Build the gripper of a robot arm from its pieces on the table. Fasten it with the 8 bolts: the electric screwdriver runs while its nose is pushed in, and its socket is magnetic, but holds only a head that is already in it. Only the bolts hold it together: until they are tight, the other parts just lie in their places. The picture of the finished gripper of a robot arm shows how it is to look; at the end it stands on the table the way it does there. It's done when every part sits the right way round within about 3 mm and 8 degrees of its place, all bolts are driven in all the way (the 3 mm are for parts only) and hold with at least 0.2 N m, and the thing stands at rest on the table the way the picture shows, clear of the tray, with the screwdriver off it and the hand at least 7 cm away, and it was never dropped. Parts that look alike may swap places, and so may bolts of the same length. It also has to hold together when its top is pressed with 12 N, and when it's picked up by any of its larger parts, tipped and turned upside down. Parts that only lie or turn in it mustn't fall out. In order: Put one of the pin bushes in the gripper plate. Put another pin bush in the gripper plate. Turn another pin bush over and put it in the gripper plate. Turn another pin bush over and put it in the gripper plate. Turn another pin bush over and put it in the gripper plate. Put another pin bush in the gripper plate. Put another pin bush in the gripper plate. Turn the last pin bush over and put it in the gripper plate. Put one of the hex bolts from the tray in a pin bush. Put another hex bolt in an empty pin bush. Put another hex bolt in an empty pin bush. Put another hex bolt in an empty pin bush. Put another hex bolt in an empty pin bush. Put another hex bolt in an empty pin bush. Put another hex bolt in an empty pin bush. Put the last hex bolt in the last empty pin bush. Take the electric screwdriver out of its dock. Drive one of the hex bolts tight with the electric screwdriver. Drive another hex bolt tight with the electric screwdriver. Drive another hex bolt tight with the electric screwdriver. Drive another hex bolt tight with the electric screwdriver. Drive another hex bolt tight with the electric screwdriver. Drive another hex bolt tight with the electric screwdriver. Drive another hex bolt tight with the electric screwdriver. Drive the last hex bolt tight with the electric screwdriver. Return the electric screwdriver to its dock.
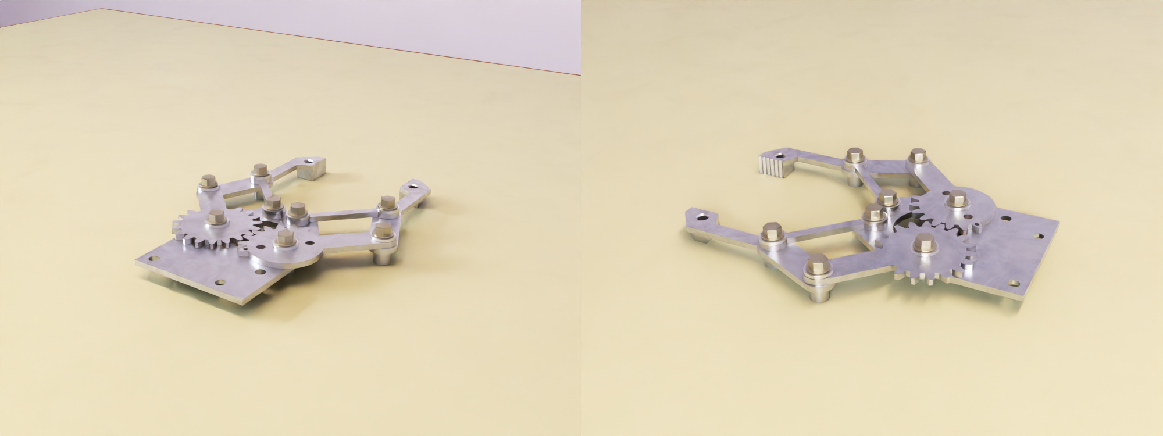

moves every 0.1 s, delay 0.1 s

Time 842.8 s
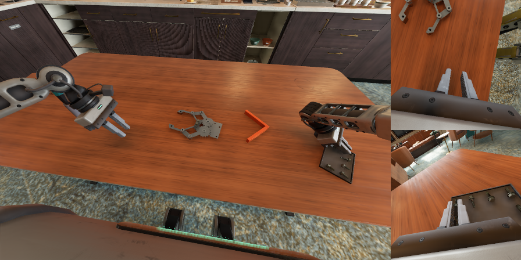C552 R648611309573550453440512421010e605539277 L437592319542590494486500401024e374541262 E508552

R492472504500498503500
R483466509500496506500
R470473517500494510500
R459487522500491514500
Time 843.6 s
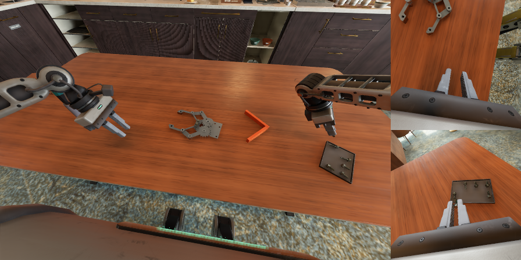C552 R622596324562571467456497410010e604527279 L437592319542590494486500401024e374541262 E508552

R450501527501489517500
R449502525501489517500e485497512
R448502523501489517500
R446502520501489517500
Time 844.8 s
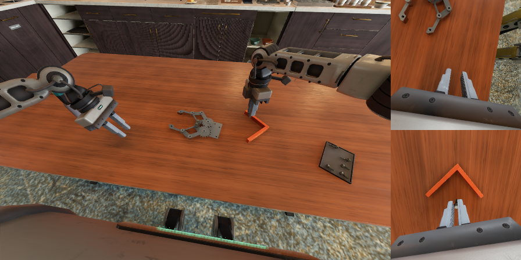C552 R549596346502599489516489402010e585530292 L437592319542590494486500401024e374541262 E508552

R443497503501490516500
R443497503501490517500
R448499503501490516500
R454503502501491514500
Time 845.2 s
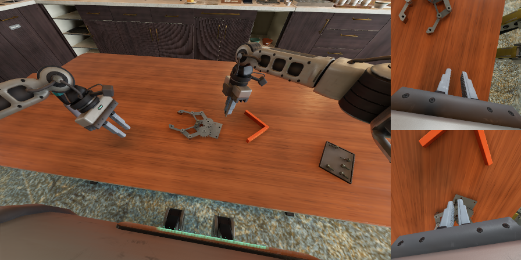C552 R527595348482598489531495405010e576534295 L437592319542590494486500401024e374541262 E508552

R468510501501494510500
R484515501500497505500
R495515501500499502500
R499512500
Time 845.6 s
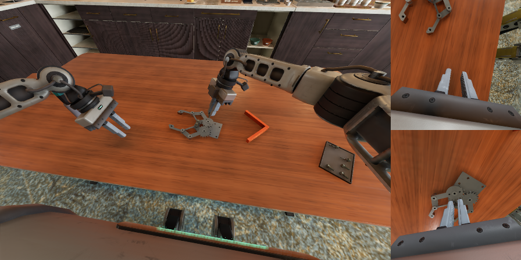C552 R515600348471595488539500408010e570539295 L437592319542590494486500401024e374541262 E508552

R500508500
R500506500
hold
hold
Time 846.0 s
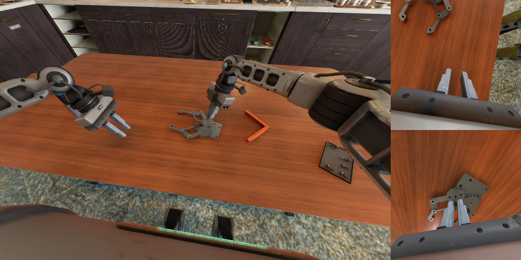C552 R515603348471595488539500408010e570540295 L437592319542590494486500401024e374541262 E508552

hold
hold
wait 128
R501501500
R501503500
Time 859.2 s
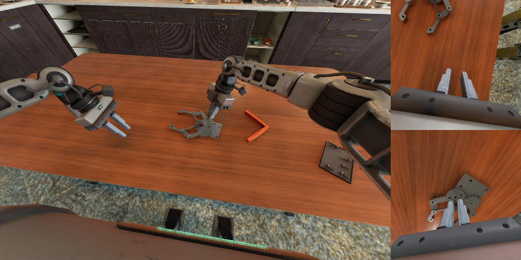C552 R515603348471595488539500408010e570540295 L437592319542590494486500401024e374541262 E508552

R501505500
R500505500501500500500
R500503500
R500502500
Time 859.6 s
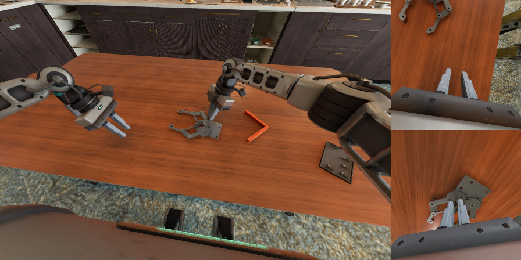C552 R515605348471595489539501408010e570541295 L437592319542590494486500401024e374541262 E508552

hold
R499501500
R499501500
R500502500
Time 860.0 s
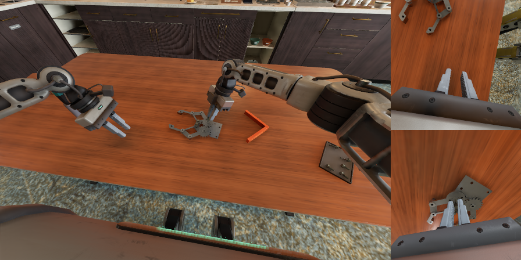C552 R515605348471595489539501408010e570541295 L437592319542590494486500401024e374541262 E508552

R501502500
hold
hold
hold
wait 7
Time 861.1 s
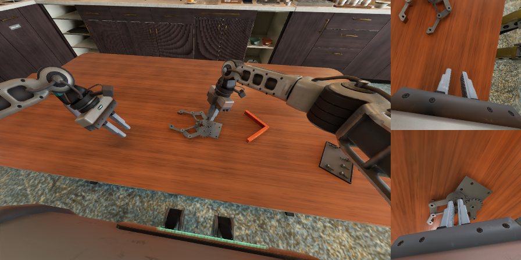C552 R515606348471595489539501408010e570542295 L437592319542590494486500401024e374541262 E508552

hold
hold
hold
hold
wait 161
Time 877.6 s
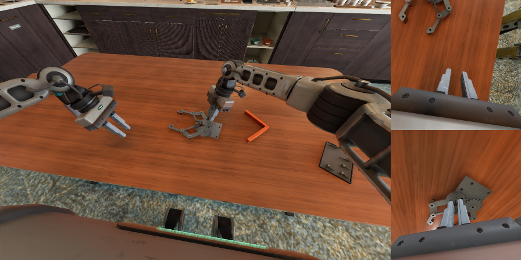C552 R515606348471595489539501408010e570542295 L437592319542590494486500401024e374541262 E508552

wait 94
R501503500
R501505500
R501506500
R501505500
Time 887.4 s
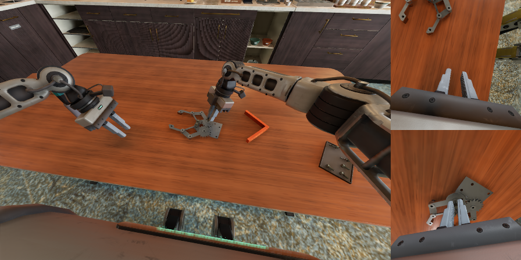C552 R515607348471595489539501408010e570543295 L437592319542590494486500401024e374541262 E508552

hold
R501501500500500500514
R501500500500500500507
R500500500
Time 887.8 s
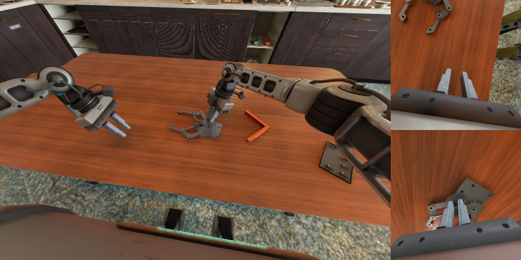C552 R516608348471595489539501408024e570543295 L437592319542590494486500401024e374541262 E508552

hold
R499498500
R499490501
R501480500500500499503
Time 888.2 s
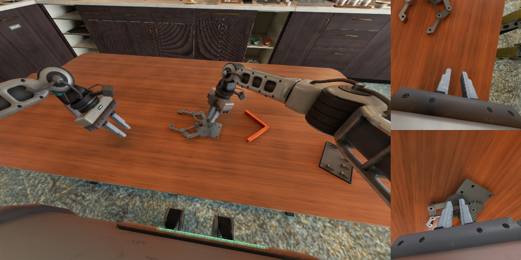C552 R516607348471595489539501408017e570542295 L437592319542590494486500401024e374541262 E508552

R511475496499502496500
R524476491499504492500
R539486485499507487500
R549497480499510484500
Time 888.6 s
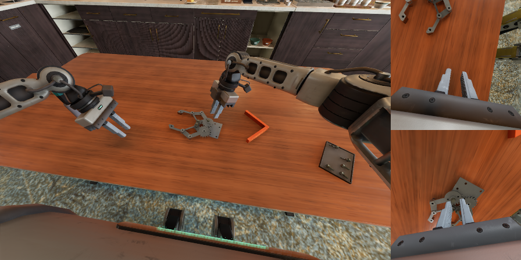C552 R523598346479597489535497406020e579535294 L437592319542590494486500401024e374541262 E508552

R553502478498510483500
R553501477498510482500
R552500478498510482500e523486489
R552500479498511482500
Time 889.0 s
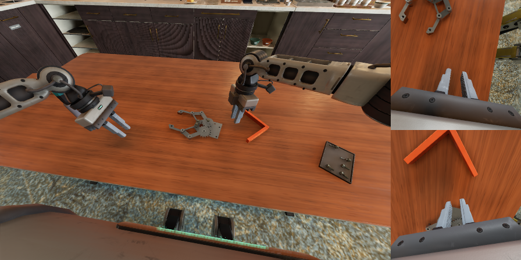C552 R548598335506599488515487402020e592530288 L437592319542590494486500401024e374541262 E508552

R552500479498511482500
R551500478498510482500
R550499477498510482500
R550499477498510482500
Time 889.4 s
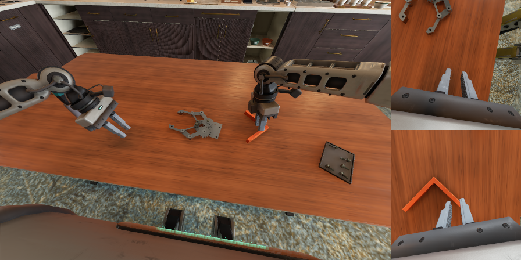C552 R571598325530594483495483402020e600527282 L437593319542590494486500401024e374541262 E508552

R551499477498510482500
R552499477498510482500
R552499477498510482500e513496488
R552498477498511482500
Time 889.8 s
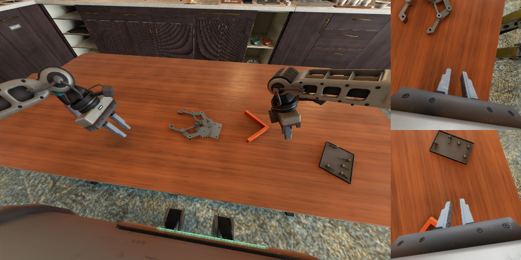C552 R590598316548584475478484404020e607525276 L437593319542590494486500401024e374540262 E508552

R552498477498511482500
R552499477498510482500
R552497477499510482500
R551497476499510482500
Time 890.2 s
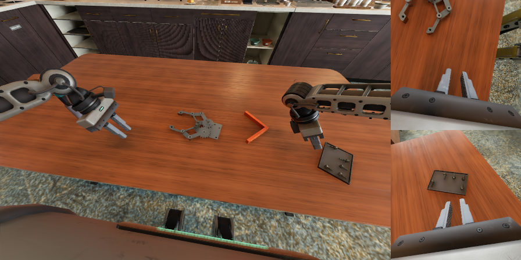C552 R613598306564568464460490409020e612527270 L437594319542590494486500401024e374541262 E508552

R546503477498509484500
R538511481498508486500
R524516489499505491500
R511518495500502496500e496508505
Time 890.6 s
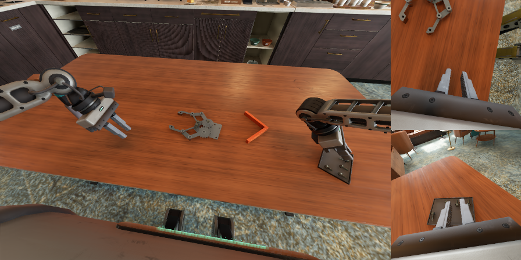C552 R632601296572551453446499416020e614531268 L437594319542590494486500401024e374541262 E508552

R503514499
R500509501
R499507500
R499505500
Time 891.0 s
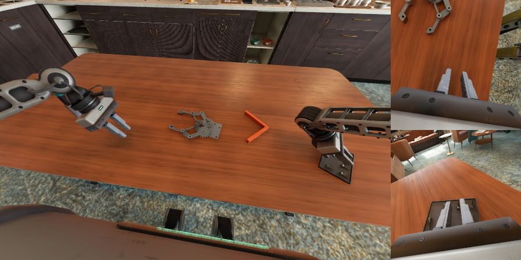C552 R633605296573550453446500416020e612532269 L437593319542590494486500401024e374541262 E508552

hold
hold
R500500500
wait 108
R502502499
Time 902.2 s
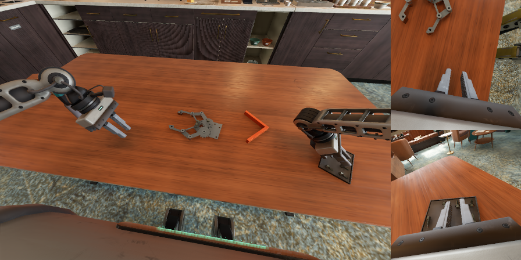C552 R633606296573550453446500416020e612533270 L437593319542590494486500401024e374541262 E508552

R505506497500502500500
R506509496500503500500
R504509498500502500500
R501508499500501500500
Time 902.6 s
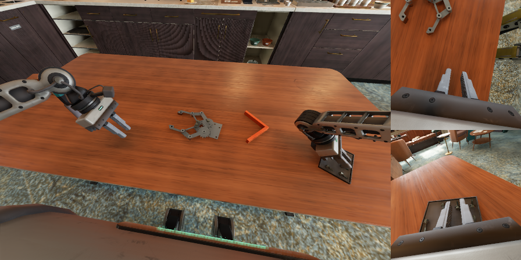C552 R635609295571550451443500418020e612535270 L437593319542590494486500401024e374541262 E508552

R500507500
R500505500
hold
R500501500
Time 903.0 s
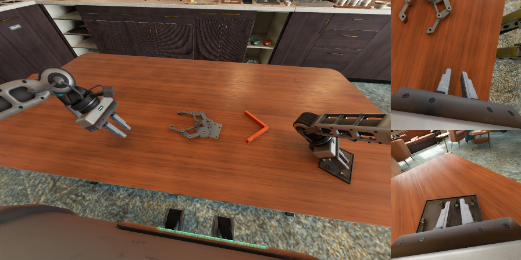C552 R635612295571550451443500418020e611536270 L437593319542590494486500401024e374541262 E508552

R500501500
R500501500
R500501500
R500501500500500500480
hold
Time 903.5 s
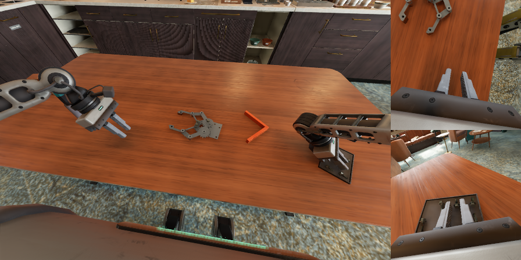C552 R635612295571550451443500418011e611536270 L437593319542590494486500401024e374541262 E508552

hold
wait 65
R500499500
R500492500
R499482501
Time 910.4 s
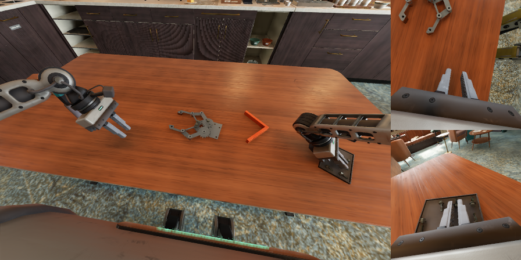C552 R635611295571550451443500418010e612535270 L437593319542590494486500401024e374541262 E508552

R491472503501499503500
R480466506501497506500
R467474511502496510500
R455488515503494514500
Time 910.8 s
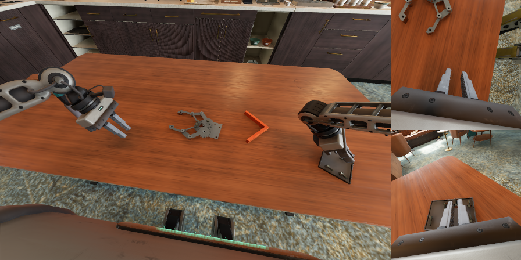C552 R624598299567560456448496415010e615528267 L437593319542590494486500401024e374541262 E508552

R448497517504493517500e494492508
R446500518504493517500 Le500502500
R445501517504493517500e491497511
R446501516504493517500
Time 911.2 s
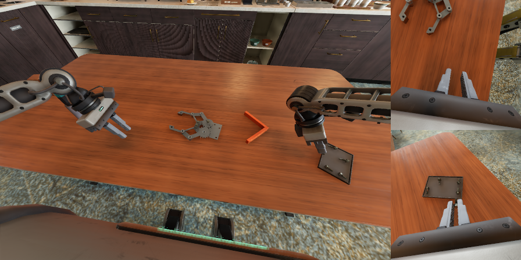C552 R601598306554578468460490409010e612527271 L437593319542590494486500401024e374542262 E508552

R446499517505493517500
R446502518504493517500
R446501519504493518500
R447501518504493518500
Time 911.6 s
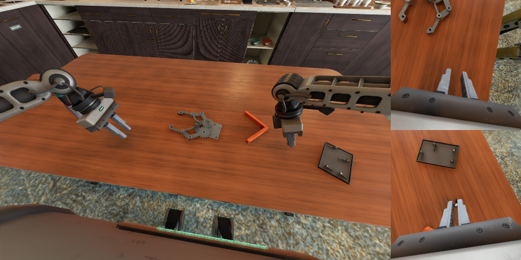C552 R577599314535591478473487405010e607527276 L437594319542590494486500401024e374541262 E508552

R447500518505493517500e487501512
R445499518505493517500 Le500503500
R444498518505493517500e484504513
R444498516504492517500 Le500502500
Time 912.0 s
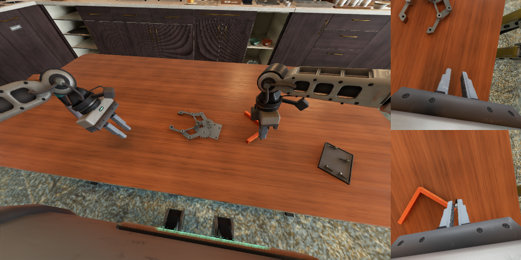C552 R556598321515598486485488402010e600529282 L437594319542590494486500401024e374542262 E508552

R444497517504492517500
R444499516504493517500
R444497517505493517500e481506512
R444498515505493517500 Le500500500
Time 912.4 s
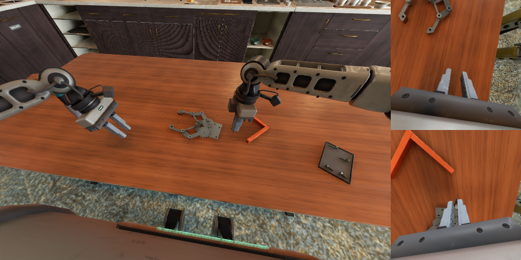C552 R531596329491599493499493400010e592531288 L437592319542590494486500401024e374541262 E508552

R447499515504493516500
R453501513504494515500
R468509509503496511500
R485515505502498506500
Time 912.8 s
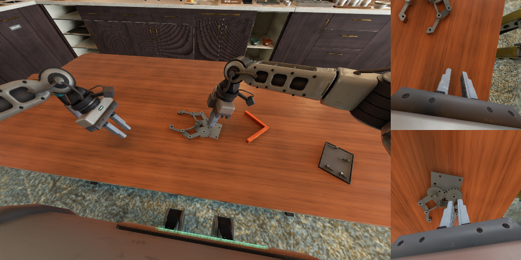C552 R512597334471596496508499400010e584536292 L437593319542590494486500401024e374541262 E508552

R495516502
R500512501
R500508500
R501506499
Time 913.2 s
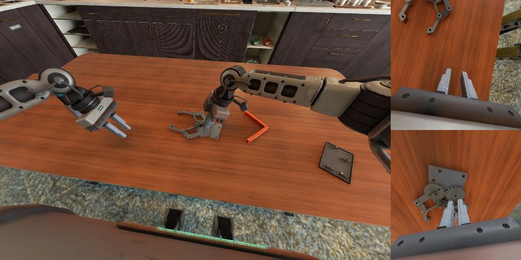C552 R510603335469595497509500400010e582539291 L437593319542590494486500401024e374541262 E508552

hold
hold
R500500500
hold
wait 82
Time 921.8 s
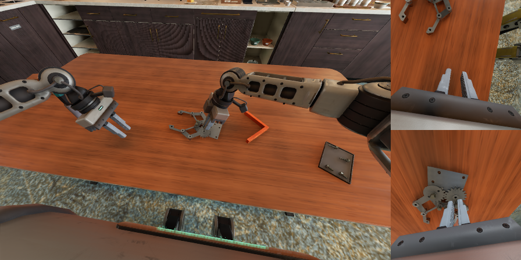C552 R510604334470595497509500400010e583540291 L437593319542590494486500401024e374541262 E508552

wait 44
R500501500
R501504500501500500500
R501506500
R500504500
R499502500
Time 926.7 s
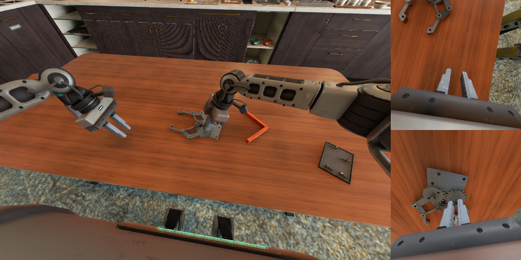C552 R510605334470595498509500400010e583540291 L437593319542590494486500401024e374541262 E508552

R499501500
R499501500
R499501500
R500502500
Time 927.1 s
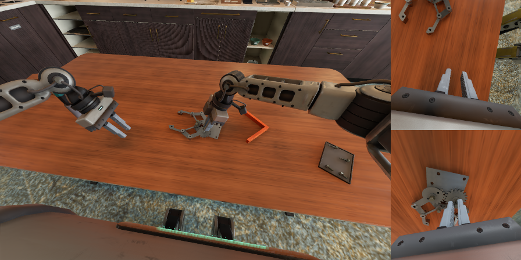C552 R510606334470595498509500400010e582541291 L437593319542590494486500401024e374541262 E508552

R500502500
R500502500
hold
hold
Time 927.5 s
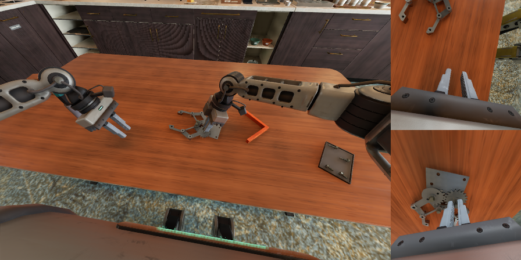C552 R510607334470595498509501400010e582541291 L437593319542590494486500401024e374541262 E508552

hold
hold
hold
hold
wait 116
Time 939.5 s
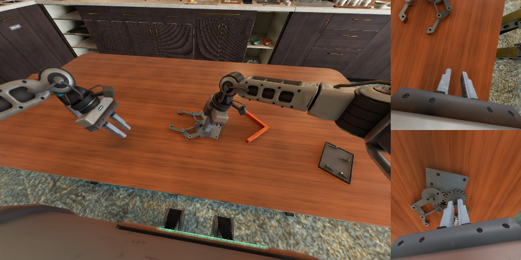C552 R510606334470595498509500400010e582541291 L437593319542590494486500401024e374541262 E508552

hold
hold
hold
hold
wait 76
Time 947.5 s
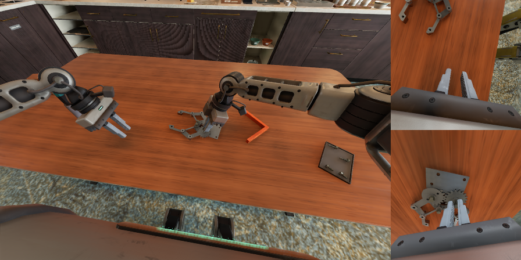C552 R510606334470595498509500400010e582541291 L437593319542590494486500401024e374541262 E508552

hold
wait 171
R500501500
R500503500
R500505500
